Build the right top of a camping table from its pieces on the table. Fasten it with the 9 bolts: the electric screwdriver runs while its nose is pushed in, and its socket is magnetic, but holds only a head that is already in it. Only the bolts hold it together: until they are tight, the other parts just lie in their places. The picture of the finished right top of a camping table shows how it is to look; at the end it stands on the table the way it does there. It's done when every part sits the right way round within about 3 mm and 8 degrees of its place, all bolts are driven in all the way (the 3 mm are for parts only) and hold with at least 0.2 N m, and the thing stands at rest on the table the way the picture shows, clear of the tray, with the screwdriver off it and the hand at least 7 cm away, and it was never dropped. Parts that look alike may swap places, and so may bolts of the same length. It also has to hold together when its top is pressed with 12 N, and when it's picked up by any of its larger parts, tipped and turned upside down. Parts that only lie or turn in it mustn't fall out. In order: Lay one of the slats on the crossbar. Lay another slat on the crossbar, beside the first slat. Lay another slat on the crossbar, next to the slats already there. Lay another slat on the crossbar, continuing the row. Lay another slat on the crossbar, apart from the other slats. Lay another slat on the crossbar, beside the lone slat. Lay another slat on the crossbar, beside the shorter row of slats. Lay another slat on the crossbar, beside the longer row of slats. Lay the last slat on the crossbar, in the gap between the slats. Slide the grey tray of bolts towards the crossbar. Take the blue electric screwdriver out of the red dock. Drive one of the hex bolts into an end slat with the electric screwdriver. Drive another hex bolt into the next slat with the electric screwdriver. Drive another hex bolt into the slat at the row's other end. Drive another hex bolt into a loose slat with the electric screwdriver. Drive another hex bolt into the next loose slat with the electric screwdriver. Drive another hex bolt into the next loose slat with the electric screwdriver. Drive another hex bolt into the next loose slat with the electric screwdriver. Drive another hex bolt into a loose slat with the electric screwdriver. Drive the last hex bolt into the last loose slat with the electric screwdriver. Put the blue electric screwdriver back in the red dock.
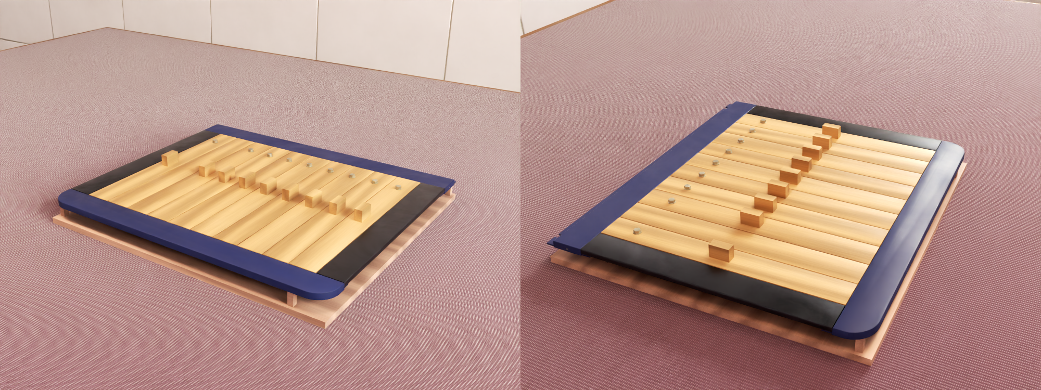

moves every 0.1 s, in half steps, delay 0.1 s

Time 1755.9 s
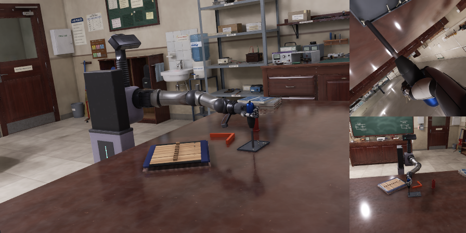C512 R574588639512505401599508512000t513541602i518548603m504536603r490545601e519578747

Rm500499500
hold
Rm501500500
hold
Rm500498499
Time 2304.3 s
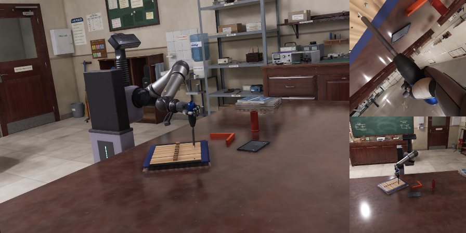C512 R513582652527512405596507528000t512549597i517540599m504531599r491539596e506538746

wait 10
Rm500497498
hold
hold
hold
hold
hold
hold
hold
hold
Rm500497499
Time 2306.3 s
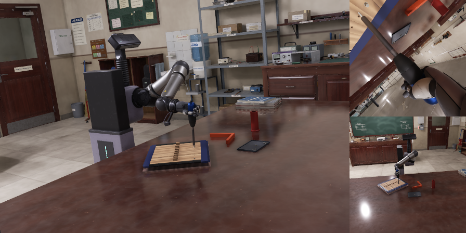C512 R513582652527512405596507528000t512549597i517540599m504531599r491539596e506538746

hold
hold
hold
hold
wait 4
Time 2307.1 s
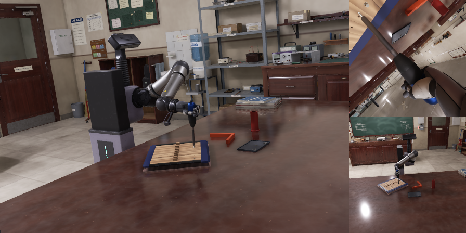C512 R513582652527512405596507528000t512549597i517540599m504531600r491539596e506538746

hold
hold
hold
hold
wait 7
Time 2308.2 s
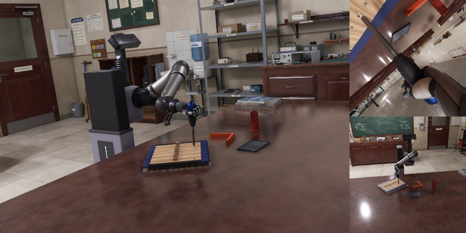C512 R513582652527512405596507528000t512549597i517540599m504531600r491539596e506538746

hold
hold
hold
hold
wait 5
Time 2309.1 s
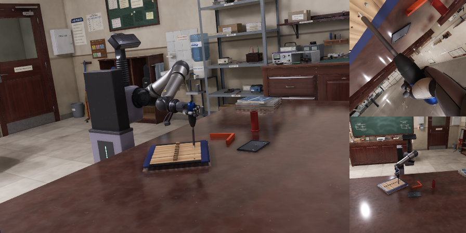C512 R513582652527512405596507528000t512549597i517540599m504531600r491539596e506538746

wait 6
R500494504
R502492503
R503492501
R503492498
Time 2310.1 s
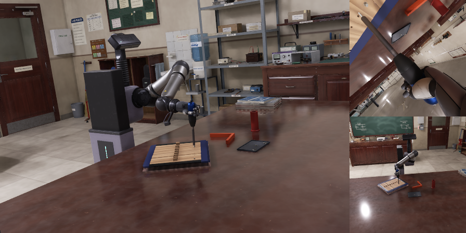C512 R513582652527512405596507528000t512549597i517540599m504531600r491539596e506538746

hold
hold
R498498504
R498500504
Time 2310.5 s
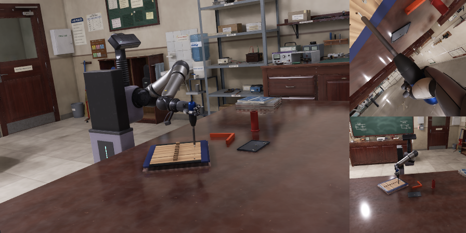C512 R514581651527512405596507528000t512549597i517540599m504531600r491539596e506538746

hold
R499500503
hold
R499500503
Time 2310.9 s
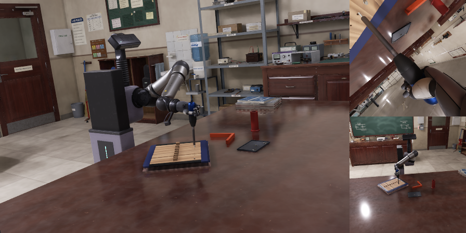C512 R513582651527512405596507528000t512549597i517540599m504531600r491539596e506538745

hold
R499500503
hold
R500500504
hold
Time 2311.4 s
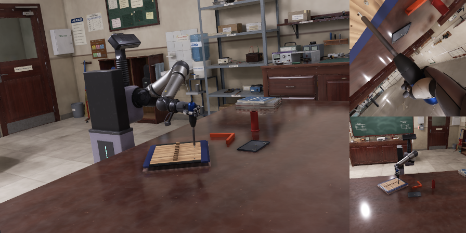C512 R513582651527511405596507528000t512549597i517540599m504531600r491539596e506538745

R499496503
hold
hold
hold
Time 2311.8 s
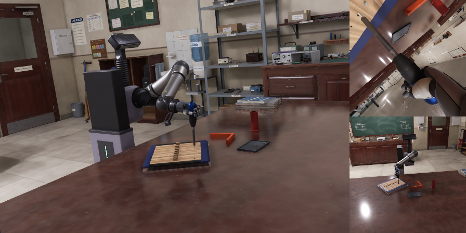C512 R513582651527512405596507528000t512549597i517540599m504531600r491539596e506538745

hold
hold
hold
hold
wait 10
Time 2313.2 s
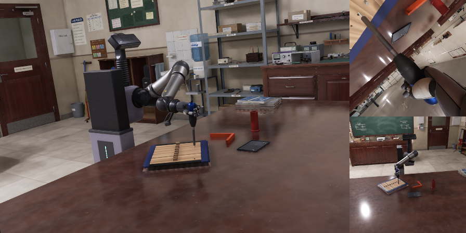C512 R513582651527512405596507528000t512549597i517540599m504531600r491539596e506538745

hold
hold
Rm500496498
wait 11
Ri500500501
hold
hold
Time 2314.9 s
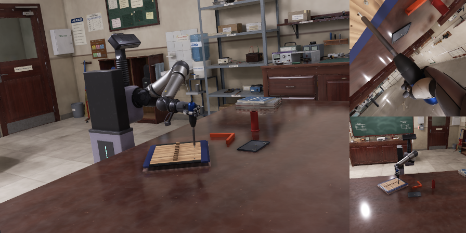C512 R513582651527512405596507528000t512549597i518540599m504531600r491539596e506538745

Ri499501502
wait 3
Ri500500501
hold
hold
Ri499501502m501496497
hold
hold
Ri500500502m500498500
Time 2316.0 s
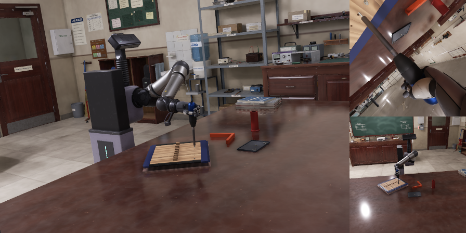C512 R513582651527512405596507528000t512549597i518540599m504530599r491539596e506538745

Rm500499500
hold
Rm500497498
Ri499501502
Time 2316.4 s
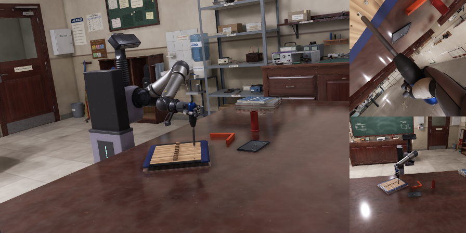C512 R513582651527512405596507528000t512549597i518540599m504531600r491539596e506538745

hold
Rm500496498
hold
Ri500500502
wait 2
Ri499501502
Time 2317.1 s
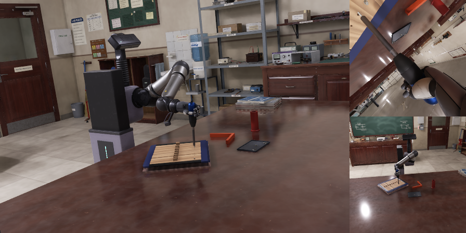C512 R513582651527512405596507528000t512549597i518540599m504531600r491539596e506538745

Rm501496497
hold
Ri500501501m500497498
R500496504i500500501m500499500
R500494504
R502492503t510513493i499501502m500497499
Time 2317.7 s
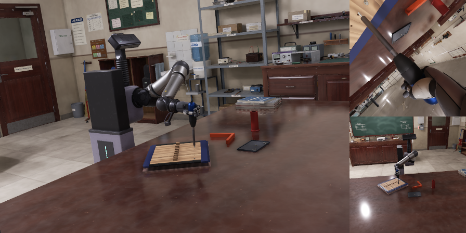C512 R513582651527512405596507528000t512550597i518540599m504531599r491539596e506538745

R501492502
R501494502m500497498
Ri500500502m500496498
R499498503
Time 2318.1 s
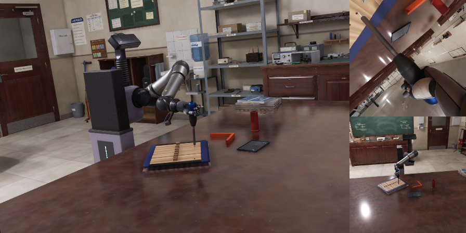C512 R514581651527512405596507528000t512549597i518540599m504531599r491539596e506538746

R499500503
Ri499501502m500496497
R499500503
hold
R499500503
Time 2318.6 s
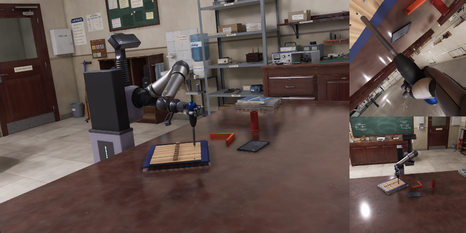C512 R514582651527512405596507528000t512549597i518540599m504530599r491539596e506538745

R499500503i500500501
hold
R499502503m500497498
R499496503t509513493i499501502
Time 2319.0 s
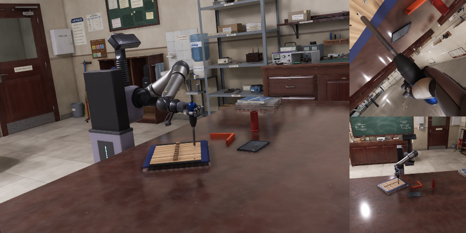C512 R514582651527512405596507528000t512549597i518540599m504530599r491539596e506538745

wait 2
Ri500500501
hold
Rm500497499
Ri499501502
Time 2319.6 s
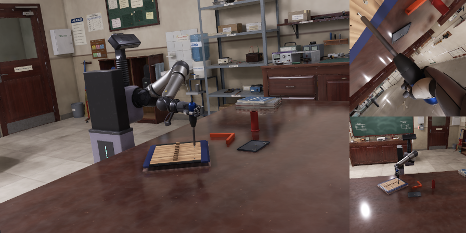C512 R514582651527512405596507528000t512550597i518540599m504530599r491539596e506538745

hold
hold
Ri499500501
hold
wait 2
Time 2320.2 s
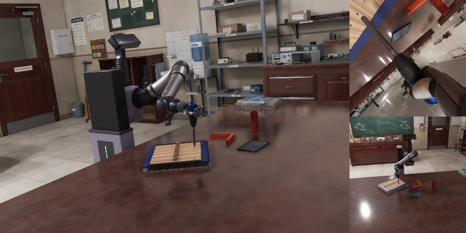C512 R514582651527512405596507528000t512550597i518540599m504530599r491539596e506538745

hold
hold
hold
hold
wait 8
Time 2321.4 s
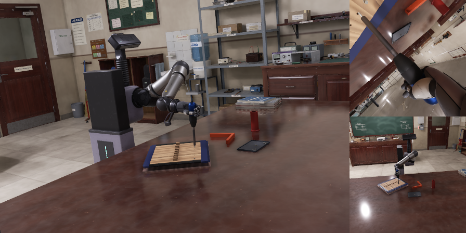C512 R514582651527512405596507528000t512550597i518540599m504530599r491539596e506538745

hold
hold
hold
hold
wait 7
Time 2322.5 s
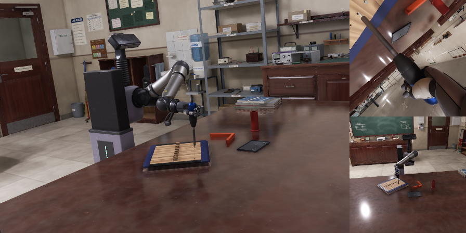C512 R514582651527512405596507528000t512550597i518540599m504530599r491539596e506538745

hold
hold
hold
hold
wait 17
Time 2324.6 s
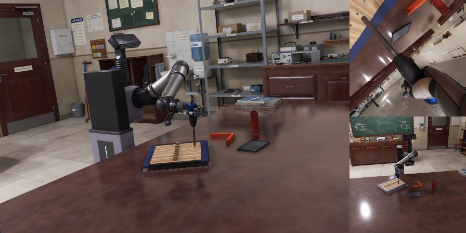C512 R514582651527512405596507528000t512550597i518540599m504530599r491539596e506538745

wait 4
R499494505
R500492504
hold
R501494502
hold
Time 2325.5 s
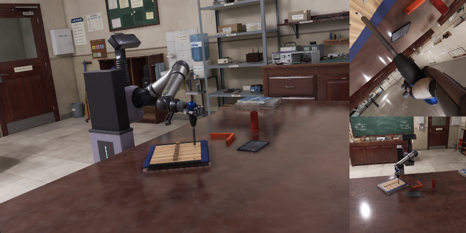C512 R514581651527512405596507528000t512550597i518540599m504530599r491539596e506538746

hold
R499498503
R499500503
hold
R499500503
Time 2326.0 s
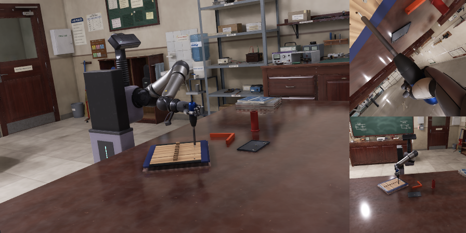C512 R514582651527512405596507528000t512550597i518540599m504530599r491539596e506538745

R499500503
hold
R499500503
hold
R499496503
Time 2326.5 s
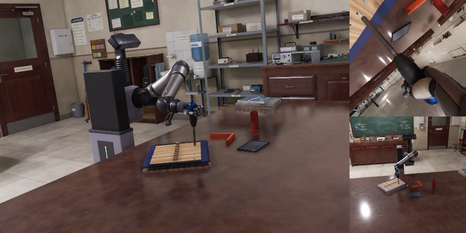C512 R514582651527512405596507528000t512550597i518540599m504530599r491539596e506538745

hold
hold
hold
hold
hold
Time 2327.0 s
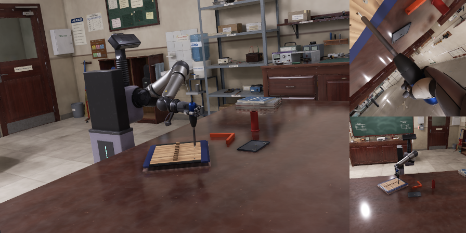C512 R514582651527512405596507528000t512550597i518540599m504530599r491539596e506538745

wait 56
R500494504
R499492503
hold
hold
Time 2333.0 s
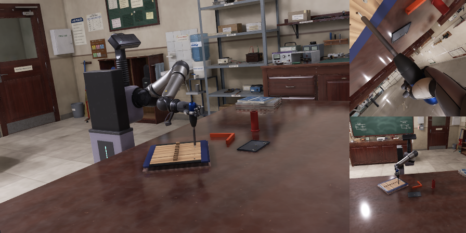C512 R514582651527512405596507528000t512550597i518540599m504530599r491539596e506538745

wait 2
R499498503
R499500503
hold
R499500503
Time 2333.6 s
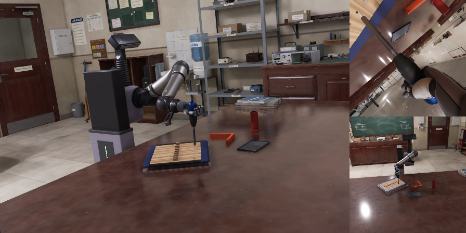C512 R514582651527512405596507528000t512550597i518540599m504530599r491539596e505538745

R500500504
hold
R500500504
R499500503
R499496503
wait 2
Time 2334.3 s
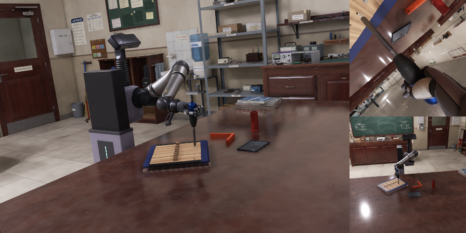C512 R514582651527512405596507528000t512550597i518540599m504530599r491539596e506538745

hold
hold
hold
hold
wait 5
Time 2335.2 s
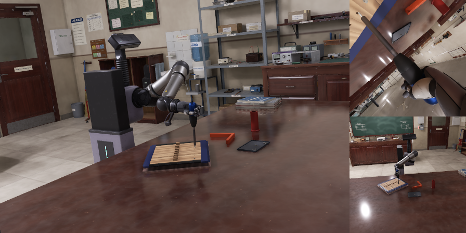C512 R514582651527512405596507528000t512550597i518540599m504530599r491539596e506538745

hold
hold
hold
hold
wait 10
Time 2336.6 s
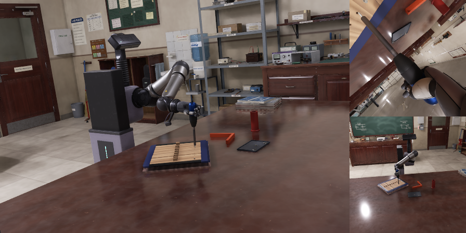C512 R514582651527512405596507528000t512550597i518540599m504530599r491539596e506538745

hold
hold
hold
hold
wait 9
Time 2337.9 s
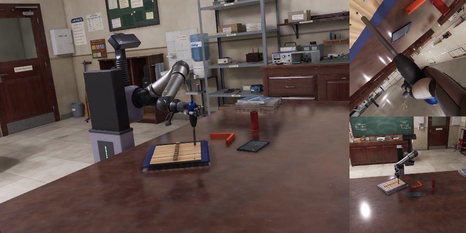C512 R514582651527512405596507528000t512550597i518540599m504530599r491539596e505538745

hold
hold
hold
hold
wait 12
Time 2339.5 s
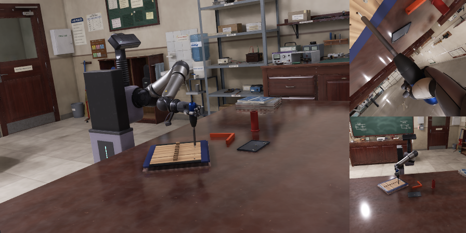C512 R514582651527512405596507528000t512550597i518540599m504530599r491539596e505538745

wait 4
R499496503
R499494503
hold
R499492503
R499494503
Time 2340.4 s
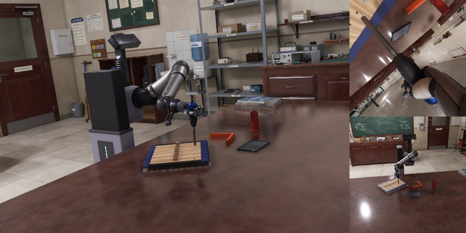C512 R514582651527512405596507528000t512550597i518540599m504530599r491539596e505538745

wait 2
R499498503
R499500503
hold
R499500503
